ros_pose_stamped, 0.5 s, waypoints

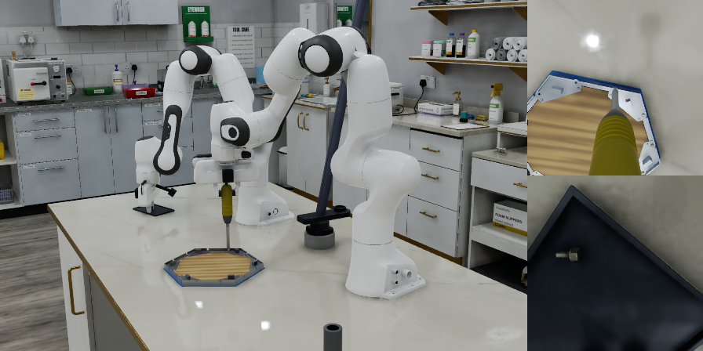R 371 -656 16, 0 0 -100, 53 85 0, 10. L 295 -76 205, 0 -2 -100, -96 30 0, 34. Camera 1062 1659 707, -45 -86 -23, -89 46 -2
right_pose: {position: {x: 0.3709, y: -0.6563, z: 0.0161}, orientation: {x: -0.275, y: -0.961, z: -0.001, w: 0.001}}
right_gripper: {position: 0.0103}
left_pose: {position: {x: 0.2954, y: -0.0757, z: 0.2045}, orientation: {x: 0.593, y: -0.805, z: 0.007, w: 0.006}}
left_gripper: {position: 0.0341}

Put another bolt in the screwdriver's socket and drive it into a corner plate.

right_pose: {position: {x: 0.3705, y: -0.6564, z: 0.0165}, orientation: {x: -0.276, y: -0.961, z: -0.001, w: 0.001}}
left_pose: {position: {x: 0.2961, y: -0.0762, z: 0.2032}, orientation: {x: 0.594, y: -0.804, z: 0.007, w: 0.005}}
left_gripper: {position: 0.0271}
